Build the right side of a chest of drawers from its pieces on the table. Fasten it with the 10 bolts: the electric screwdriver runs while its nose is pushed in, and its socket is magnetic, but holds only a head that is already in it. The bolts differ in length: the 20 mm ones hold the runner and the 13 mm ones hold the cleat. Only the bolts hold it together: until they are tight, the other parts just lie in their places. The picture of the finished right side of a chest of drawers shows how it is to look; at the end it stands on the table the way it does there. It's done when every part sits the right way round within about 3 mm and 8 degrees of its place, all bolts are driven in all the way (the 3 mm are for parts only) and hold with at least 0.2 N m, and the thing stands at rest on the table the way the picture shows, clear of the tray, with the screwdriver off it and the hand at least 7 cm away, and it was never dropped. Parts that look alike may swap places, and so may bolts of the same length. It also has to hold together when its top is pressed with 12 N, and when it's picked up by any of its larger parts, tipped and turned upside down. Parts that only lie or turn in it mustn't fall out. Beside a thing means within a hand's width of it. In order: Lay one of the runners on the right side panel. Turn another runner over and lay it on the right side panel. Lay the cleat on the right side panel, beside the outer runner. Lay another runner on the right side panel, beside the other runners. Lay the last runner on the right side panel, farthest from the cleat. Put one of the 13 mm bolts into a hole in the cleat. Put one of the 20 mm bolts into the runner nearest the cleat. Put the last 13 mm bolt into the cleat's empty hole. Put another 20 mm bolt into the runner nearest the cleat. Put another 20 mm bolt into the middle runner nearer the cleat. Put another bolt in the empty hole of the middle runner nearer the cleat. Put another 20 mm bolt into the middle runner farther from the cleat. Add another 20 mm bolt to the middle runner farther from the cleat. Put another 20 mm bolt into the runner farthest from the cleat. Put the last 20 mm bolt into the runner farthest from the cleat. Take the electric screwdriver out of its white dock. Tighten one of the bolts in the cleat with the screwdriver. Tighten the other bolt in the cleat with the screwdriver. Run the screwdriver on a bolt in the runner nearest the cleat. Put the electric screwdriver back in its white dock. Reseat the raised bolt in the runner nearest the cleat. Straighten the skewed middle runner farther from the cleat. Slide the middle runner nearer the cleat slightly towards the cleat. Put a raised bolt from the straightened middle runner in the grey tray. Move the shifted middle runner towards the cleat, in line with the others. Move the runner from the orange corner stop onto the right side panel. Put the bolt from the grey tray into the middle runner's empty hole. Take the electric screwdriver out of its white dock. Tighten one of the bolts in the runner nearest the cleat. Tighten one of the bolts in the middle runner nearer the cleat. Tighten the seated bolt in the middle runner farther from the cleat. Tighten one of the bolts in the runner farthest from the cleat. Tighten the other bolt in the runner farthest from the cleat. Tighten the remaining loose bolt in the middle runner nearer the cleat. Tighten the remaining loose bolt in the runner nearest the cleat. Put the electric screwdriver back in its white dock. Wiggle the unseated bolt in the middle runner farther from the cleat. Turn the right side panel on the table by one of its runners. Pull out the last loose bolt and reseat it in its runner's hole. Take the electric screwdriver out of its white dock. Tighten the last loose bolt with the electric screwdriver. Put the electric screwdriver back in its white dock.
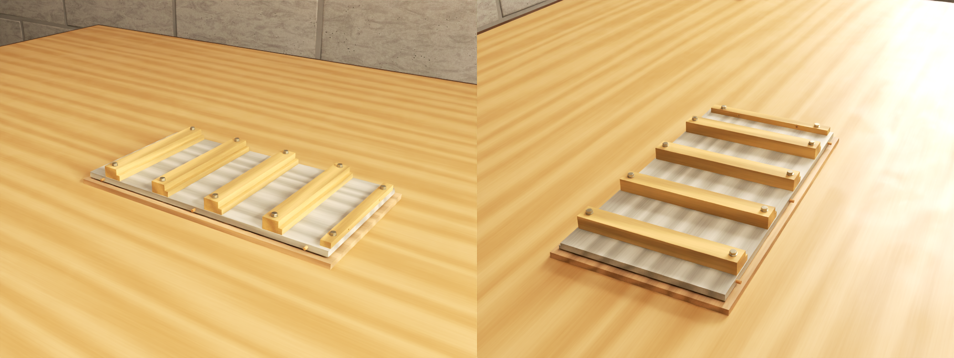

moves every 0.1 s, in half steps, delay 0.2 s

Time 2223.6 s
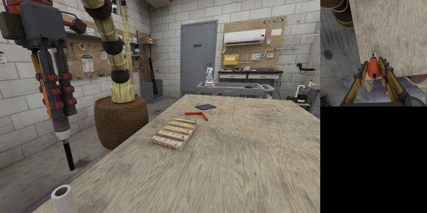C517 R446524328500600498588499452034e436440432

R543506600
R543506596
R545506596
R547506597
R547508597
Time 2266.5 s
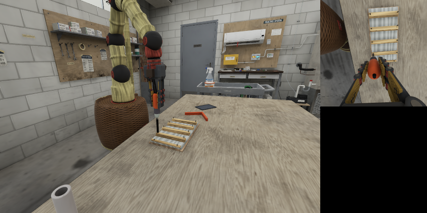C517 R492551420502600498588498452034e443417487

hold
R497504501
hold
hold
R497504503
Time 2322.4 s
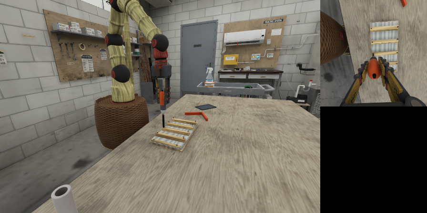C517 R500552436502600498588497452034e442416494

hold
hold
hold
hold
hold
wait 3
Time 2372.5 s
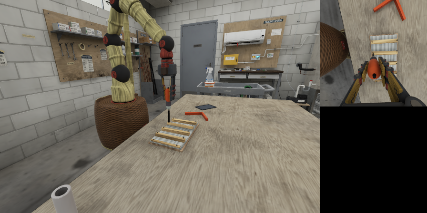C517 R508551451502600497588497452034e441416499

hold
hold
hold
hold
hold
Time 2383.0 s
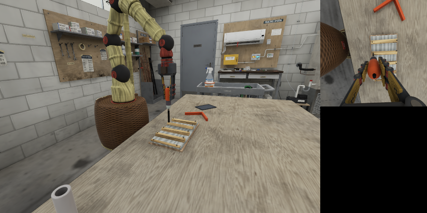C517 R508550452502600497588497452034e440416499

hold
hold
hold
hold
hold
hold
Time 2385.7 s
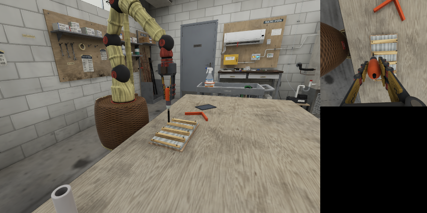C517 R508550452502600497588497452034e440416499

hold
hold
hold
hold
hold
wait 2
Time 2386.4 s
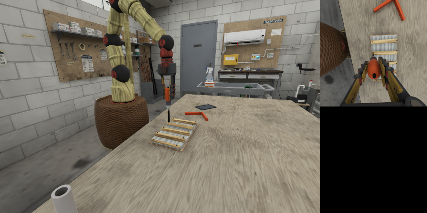C517 R508550452502600497588497452034e440416499

hold
hold
hold
hold
hold
hold
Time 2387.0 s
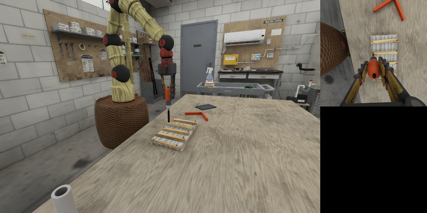C517 R508550452502600497588497452034e440416499

hold
hold
hold
hold
hold
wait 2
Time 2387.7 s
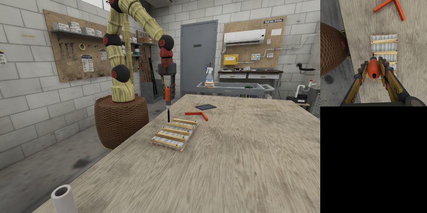C517 R508550452502600497588497452034e440416499

hold
hold
hold
hold
hold
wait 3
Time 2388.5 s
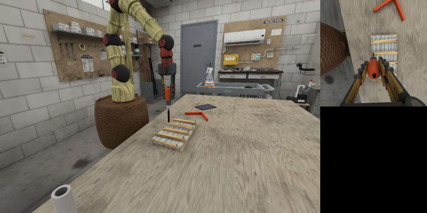C517 R508550452502600497588497452034e440416499

hold
hold
hold
hold
hold
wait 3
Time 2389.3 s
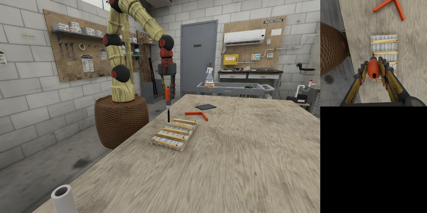C517 R508550452502600497588497452034e440416499

hold
hold
hold
hold
hold
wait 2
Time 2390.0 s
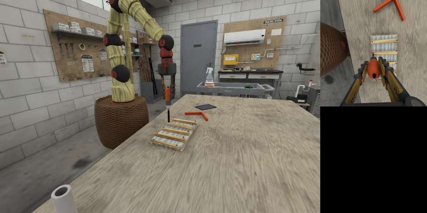C517 R508550452502600497588497452034e440416499

hold
hold
hold
hold
hold
hold
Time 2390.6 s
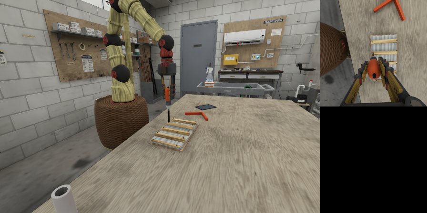C517 R508550452502600497588497452034e440416499

hold
hold
hold
hold
hold
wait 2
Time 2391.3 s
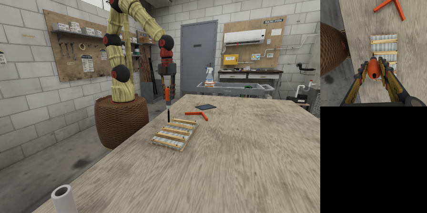C517 R508550452502600497588497452034e440416499

hold
hold
hold
hold
hold
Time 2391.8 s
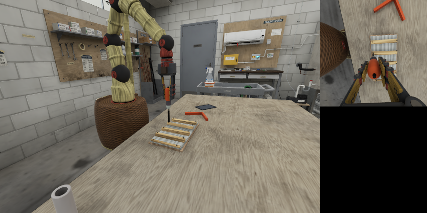C517 R508550452502600497588497452034e440416499

hold
hold
hold
hold
hold
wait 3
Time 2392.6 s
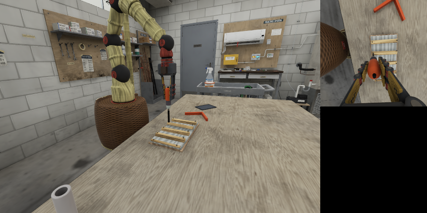C517 R508550452502600497588497452034e440416499

hold
hold
hold
hold
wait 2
R496500500
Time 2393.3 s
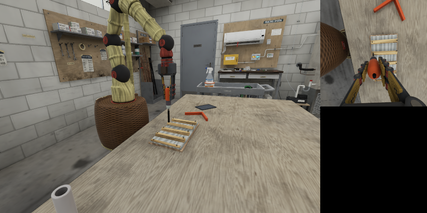C517 R508550452502600497588497452034e440416499

R496498500
R496498499
R494496498
hold
R496496499
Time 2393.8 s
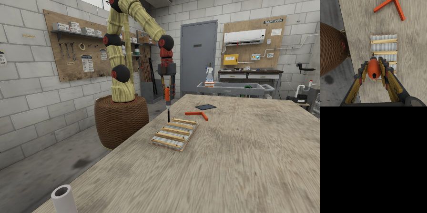C517 R508550451502600498588497452034e440416499

R497494497
R497494497
R495494496
R495494496
R497494497
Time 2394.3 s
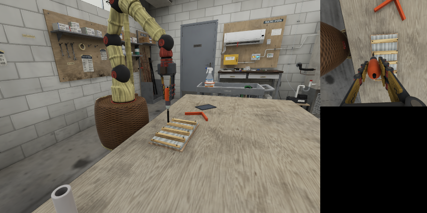C517 R508550451502600498588498452034e440416499

R497494497
R497492497
R497490497
R497490497
R497488497
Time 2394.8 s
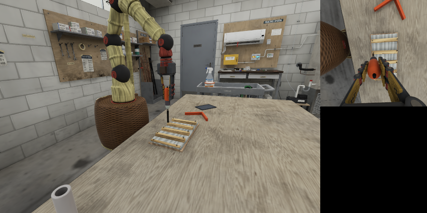C517 R507549450502600498588498452034e440416499

R497486497
R498488499
R497490501
hold
hold
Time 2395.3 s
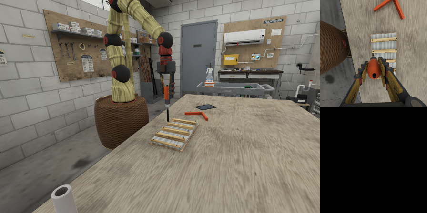C517 R507547449502600498588497452034e438415500

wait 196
R498496499
R497494497
R497492490
R501492485
R508492479
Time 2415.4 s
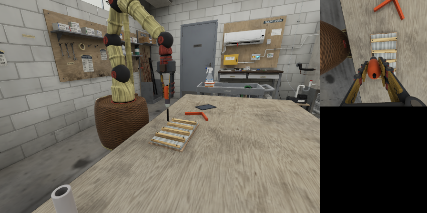C517 R507547449502600498588498452034e438415500

R521492474
R532492472
R544496470
R552498471
R554498471
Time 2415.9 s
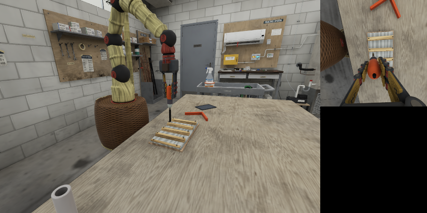C517 R511546443502600499588498452034e443416496

R554496471
R552496471
R549498472
R544502474
R536506477
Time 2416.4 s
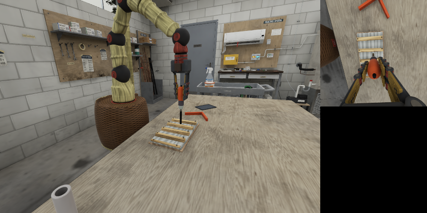C517 R526546435501600499588498452034e455419487

R523510485
R512514492
R504514495
R499514497
R498510499
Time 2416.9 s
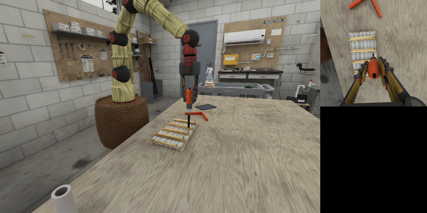C517 R535550430502600498588498452034e463423482

R497504501
hold
R497496501
hold
hold
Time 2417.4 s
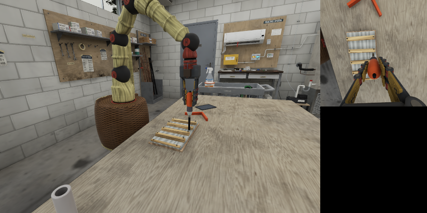C517 R535553430502600498588497452034e464424481

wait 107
R499496502
R499498504
R500500504
R500500504
R500498504
R500498504
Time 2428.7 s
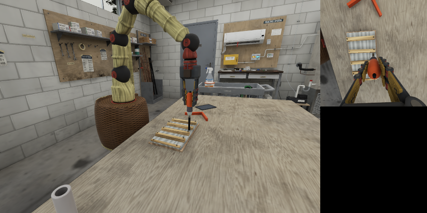C517 R535553430502600498588498452034e464424481

hold
R499496502
R499494502
hold
R499494502
R499496502
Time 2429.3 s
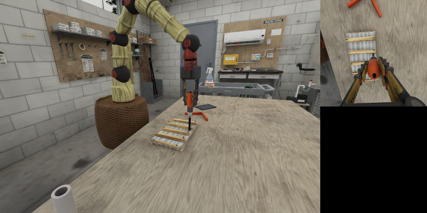C517 R536554431502600498588498452034e465424481

R499496504
R499496504
R499494502
R499494502
R499494502
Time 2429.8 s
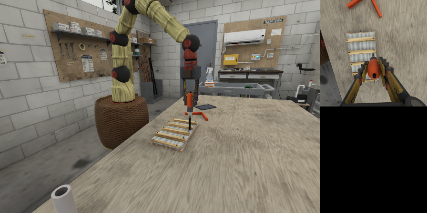C517 R536554432502600498588498452034e465424481

hold
hold
hold
R496494499
R495494496
R495494496
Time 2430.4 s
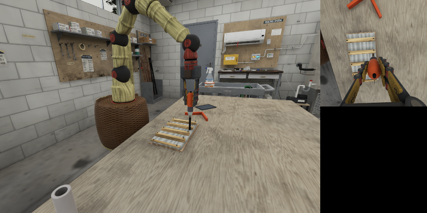C517 R536554432502600498588498452034e465424481

R497494497
hold
R498496499
hold
hold
hold
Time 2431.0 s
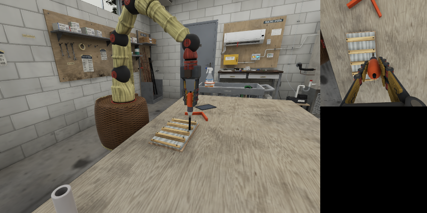C517 R536554431502600498588498452034e465424481

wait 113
R497492501
R496486500
R495480502
R495476502
R498478506
R498482510
R498488516
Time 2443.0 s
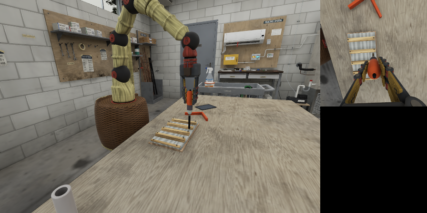C517 R535551431502600498588497452034e463423482

R498492521
R498496521
R498498516
R498502510
R499502504
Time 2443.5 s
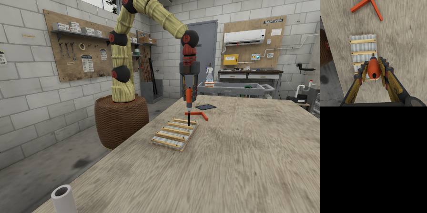C517 R535549435502600498588497452034e462422485

R499502502
R497500501
R497500501
hold
R497498501
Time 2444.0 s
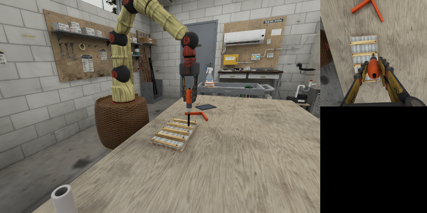C517 R535550437502600498588498452034e462422485

R497498501
R497498501
R498498499
hold
R497500501
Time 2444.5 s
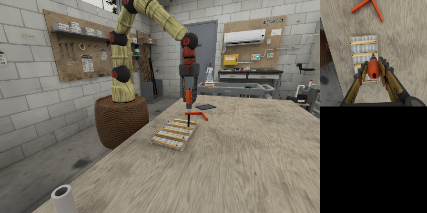C517 R535551437502600498588498452034e462422485

hold
hold
hold
hold
hold
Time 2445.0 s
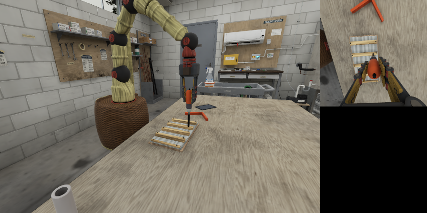C517 R535551437502600498588497452034e462422485

hold
hold
hold
hold
hold
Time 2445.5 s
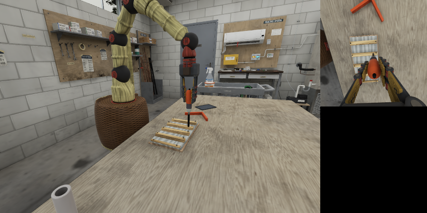C517 R535551437502600498588497452034e462422485

R496498500
R498496499
R498494499
R499490497
R495486496
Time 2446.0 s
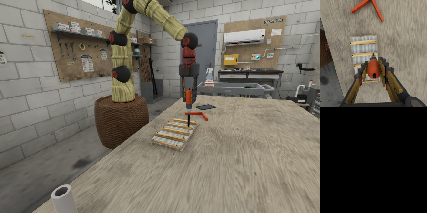C517 R535551437502600498588498452034e462422485

R494484493500500500500
R492486493
R494488493
R495492496
hold
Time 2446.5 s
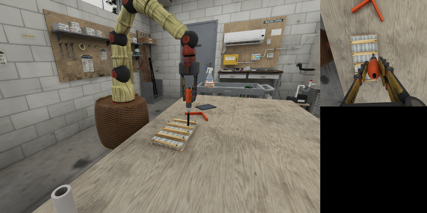C517 R535549435502600498588498452034e461422485

hold
R498494499
hold
hold
R497496501
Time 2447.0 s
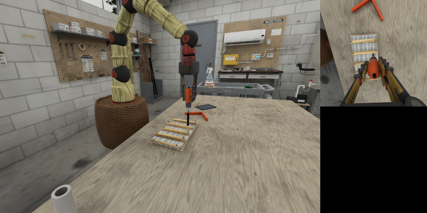C517 R534549435502600498588498452034e461421485

hold
hold
hold
hold
hold
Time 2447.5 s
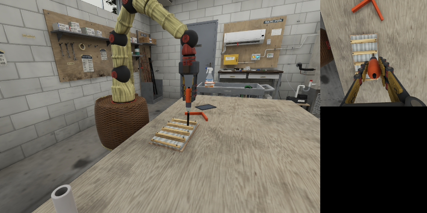C517 R534549435502600498588498452034e461421485

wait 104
R496492500
R494490500
R485486505
R472486511
R458484520
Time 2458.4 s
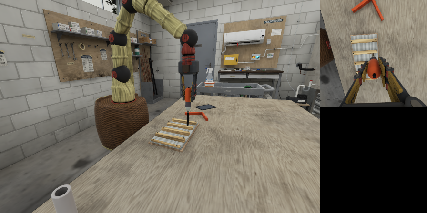C517 R534548435502600498588498452034e461421485

R447488527
R442490534
R439492537
R439494537
R442496535
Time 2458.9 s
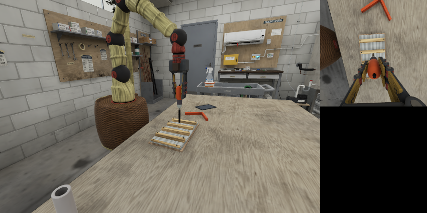C517 R520546442502600498588497452034e448417493

R451498528
R460500521
R473502513
R485502507
hold
